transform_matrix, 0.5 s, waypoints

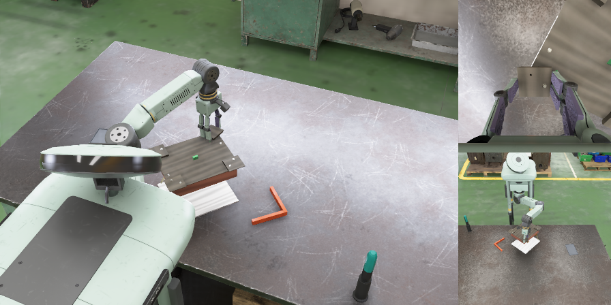R 821 67 205, -1 -6 -100, -97 24 0, 58. Base. Camera -470 -560 1448, 67 29 -69, 39 -92 -1
matrix: -0.242 -0.970 -0.013 0.821 -0.969 0.242 -0.059 0.067 0.060 -0.002 -0.998 0.205; gripper: 0.058
base: 0.000 0.000 0.000

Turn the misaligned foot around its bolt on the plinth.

matrix: -0.243 -0.970 -0.015 0.821 -0.968 0.244 -0.058 0.066 0.060 0.001 -0.998 0.200; gripper: 0.045
